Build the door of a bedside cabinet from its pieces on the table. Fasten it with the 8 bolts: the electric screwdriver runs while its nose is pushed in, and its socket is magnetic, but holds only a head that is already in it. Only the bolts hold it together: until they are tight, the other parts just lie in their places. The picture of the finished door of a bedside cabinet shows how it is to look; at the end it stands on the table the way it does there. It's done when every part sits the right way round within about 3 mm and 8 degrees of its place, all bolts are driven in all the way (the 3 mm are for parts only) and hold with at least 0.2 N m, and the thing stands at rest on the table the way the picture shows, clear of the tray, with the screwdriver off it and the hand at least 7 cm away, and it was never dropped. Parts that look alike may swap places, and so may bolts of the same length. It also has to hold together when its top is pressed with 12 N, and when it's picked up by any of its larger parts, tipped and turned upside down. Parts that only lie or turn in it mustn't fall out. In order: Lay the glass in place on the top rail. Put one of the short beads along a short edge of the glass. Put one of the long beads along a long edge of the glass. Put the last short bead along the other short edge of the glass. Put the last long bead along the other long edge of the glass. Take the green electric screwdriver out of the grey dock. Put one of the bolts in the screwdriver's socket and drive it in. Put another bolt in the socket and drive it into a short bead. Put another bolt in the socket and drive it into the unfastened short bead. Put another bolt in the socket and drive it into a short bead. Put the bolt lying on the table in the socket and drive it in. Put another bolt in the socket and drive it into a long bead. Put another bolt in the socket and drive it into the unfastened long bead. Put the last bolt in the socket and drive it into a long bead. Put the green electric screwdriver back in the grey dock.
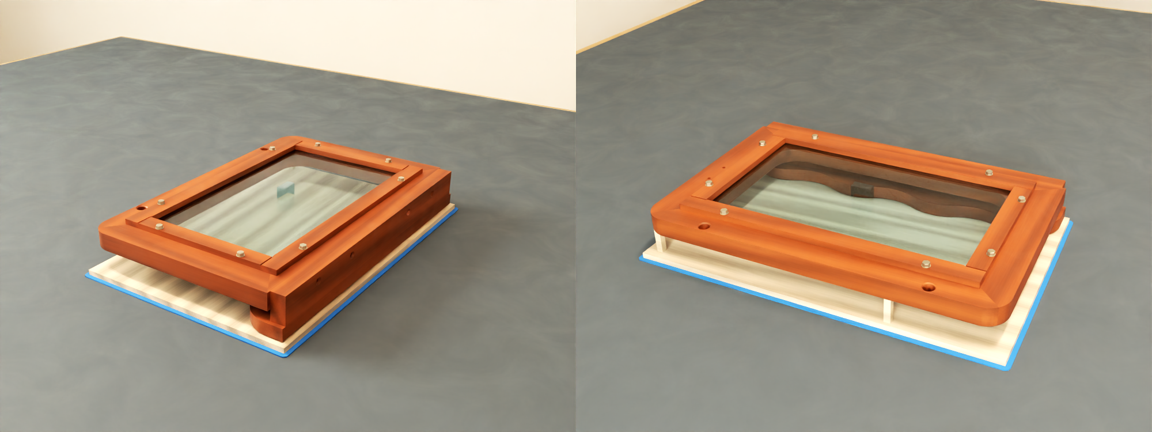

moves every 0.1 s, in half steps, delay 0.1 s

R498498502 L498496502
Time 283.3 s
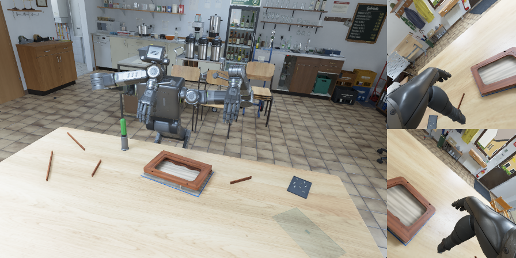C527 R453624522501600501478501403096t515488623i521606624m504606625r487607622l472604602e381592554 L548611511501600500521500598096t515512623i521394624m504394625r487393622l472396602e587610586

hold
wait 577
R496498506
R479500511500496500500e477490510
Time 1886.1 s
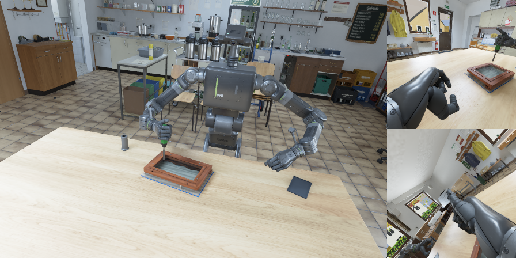C527 R486624497598495480480486403000t565595579i522536564m505532560r488530559l472535568e445641607 L598658482434571524555523580009t518470606i518436608m506457574r490459566l479461559e684623554

R407486568498528500500e514494595
R405488568500528500500
R405490566500528500500
R405488564500528500500
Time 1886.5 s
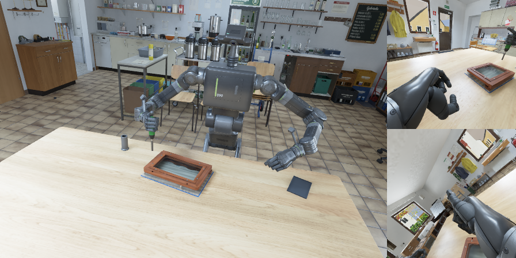C527 R468622509592495462461486409000t565595579i522536564m505532560r488530559l472535568e448639625 L598658482434571524555523580009t518470606i518436608m506457574r490459566l479461559e684623554

R405486564500528500500
R403486566500528500500e540506557
R403488568500528500500
R403488568500528500500
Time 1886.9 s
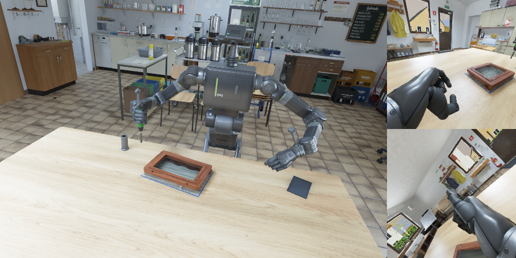C527 R449619521583495445445486418000t565595579i522536564m505532560r488530559l472535568e455639637 L598658482434571524555523580009t518470606i518436608m506457574r490459566l479461559e684623554

R403488566500528500500
R403490566500528500500e525494538
R410496560500528500500
R420502553500524500500
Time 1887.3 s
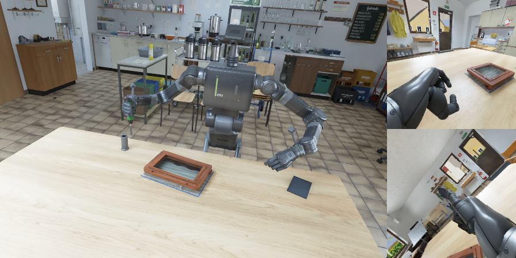C527 R431617533572494431431486429000t565595579i522536563m505532560r488530558l472535568e460638644 L598658482434571524555523580009t518470606i518436608m506457574r490459566l479461559e684623554

R435512542500520500500
R452522531500516500500e516506507
R471526518
R485524507500504502500
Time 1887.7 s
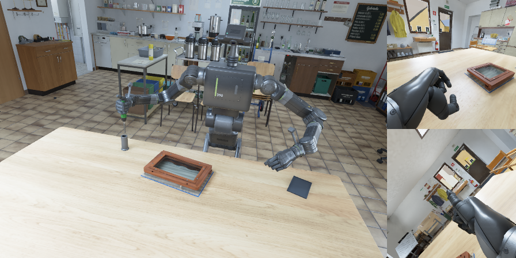C527 R421621540564494423423486437000t565595579i522536563m505532560r488530558l472535568e463640646 L598658482434571524555523580009t518470606i518436608m506457574r490459566l479461559e684623554

R494516500
R498508498
R500502498502500500500
hold
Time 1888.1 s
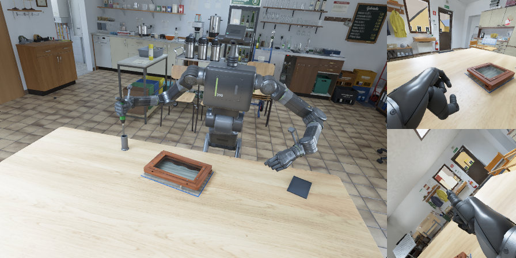C527 R420623540563494423423486438000t565595579i522536563m505532560r488530558l472535568e464641645 L598658482434571524555523580009t518470606i518436608m506457574r490459566l479461559e684623554

hold
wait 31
R500504496504500502500
R500516494506500502500
R503534492
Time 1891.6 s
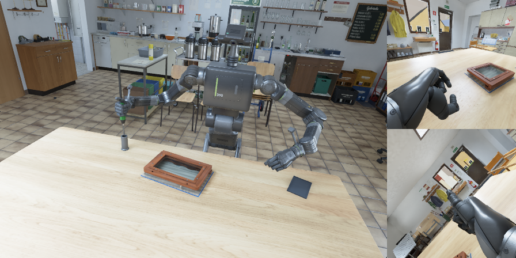C527 R420624540564495423423486438000t565595579i522536563m505532560r488530558l472535568e464641645 L598658482434571524555523580009t518470606i518436608m506457574r490459566l479461559e684623554

R502552494
R500562496
R498566498e515522485
R498560498
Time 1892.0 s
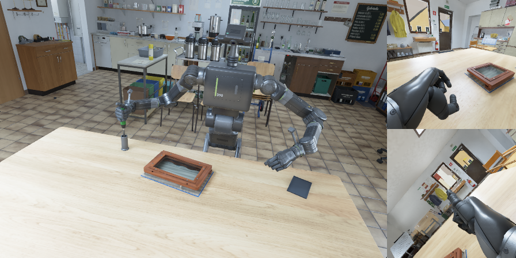C527 R420634539564496423423487437000t565595579i522536563m505532559r488530558l472535568e467645641 L598658482434571524555523580009t518470606i518436608m506457574r490459566l479461559e684623554

R500550498
R500534498
R502522498
R502514498
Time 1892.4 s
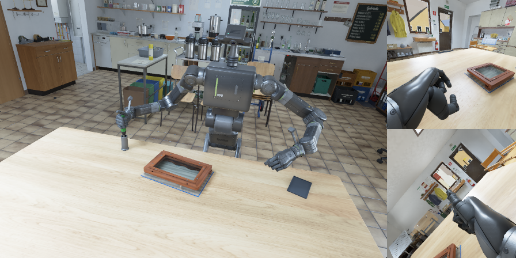C527 R420643539564496423423486437000t565595579i522536563m505532559r488530558l472535568e469648639 L598658482434571524555523580009t518470606i518436608m506457574r490459566l479461559e684623554

R500510498
hold
hold
R500498496
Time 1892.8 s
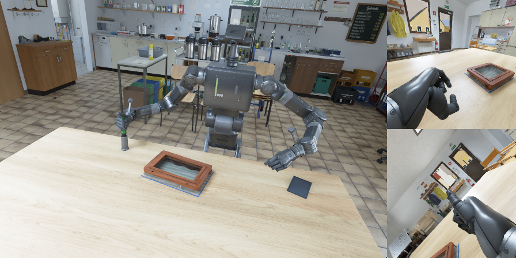C527 R420646539564496423423487437000t565595579i522536563m505532559r488530558l472535568e469649639 L598658482434571524555523580009t518470606i518436608m506457574r490459566l479461559e684623554

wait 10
R500500498
R500504498
R500508498
R500510498
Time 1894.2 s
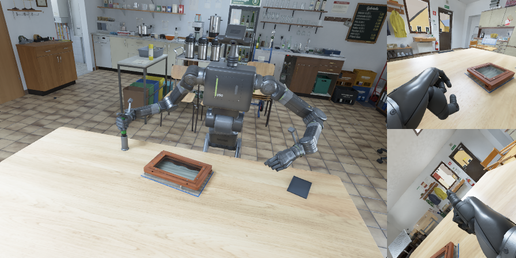C527 R420647539564496423423487437000t565595579i522536563m505532559r488530558l472535568e469649638 L598658482434571524555523580009t518470606i518436608m506457574r490459566l479461559e684623554

R500512498m500504495
Ri500503502m500505504r500504503l500503500
Ri500512515m500514521r500514518l499509505
Ri500520522m500522529r500521525l498514506
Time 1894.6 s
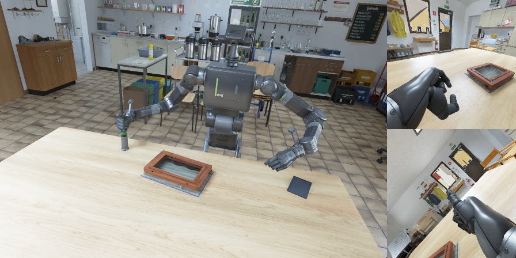C527 R420648539564496423423487437000t565595579i522539569m506535566r489532564l472538571e469649638 L598658482434571524555523580009t518470606i518436608m506457574r490459566l479461559e684623554

Ri500518518m499525526r499523523l498512505
R498502498i500513511m498519515r498518514l498508501
Ri500507505m499508505r499508505l499505499
Ri500503501r500502501l500504499
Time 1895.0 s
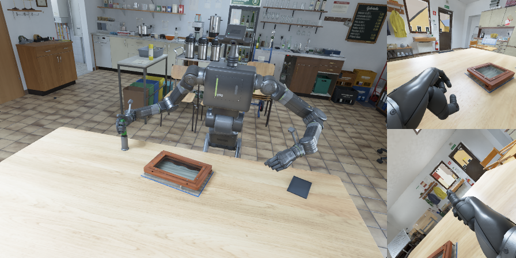C527 R420648539564497423423487437000t565595579i522558588m505560592r488556588l470551576e469649638 L598658482434571524555523580009t518470606i518436608m506457574r490459566l479461559e684623554

Ri500504504m500503505r500503505l500505502
R500500498i501513512m500517515r499515515l500516512
Ri501520516m500523517r499521516l500524515
Rl498513510
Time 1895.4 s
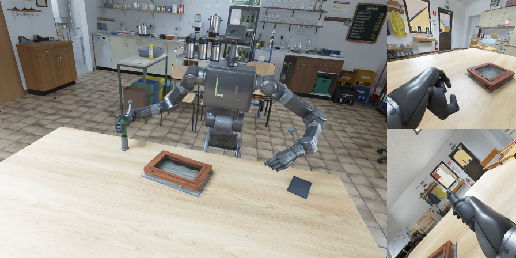C527 R420648539564497423423486437000t565595579i523574603m505578608r487572603l471571590e469649638 L598658482434571524555523580009t518470606i518436608m506457574r490459566l479461559e684623554

Ri500510505m500510505r500510504l498504504
Rl498496501
hold
R490500505
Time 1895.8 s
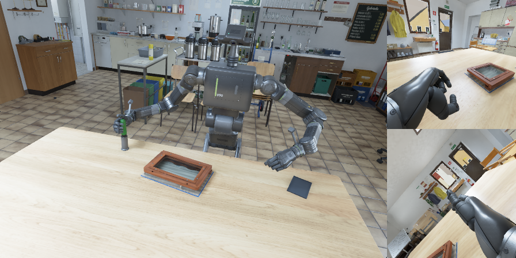C527 R420648539564497423423486437000t565595580i523580605m505584611r487578605l468569591e469649638 L598658482434571524555523580009t518470606i518436608m506457574r490459566l479461559e684623554

R479498513
R460492521
R448484525e468480500
R438468526
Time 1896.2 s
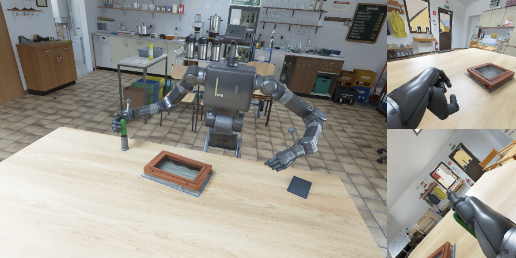C527 R414647543564496423423487437000t565595580i523580605m505584611r487578605l468569592e466647637 L598658482434571524555523580009t518470606i518436608m506457574r490459566l479461559e684623554

R436454522
R441448516
R449452513e469484484
R463464508
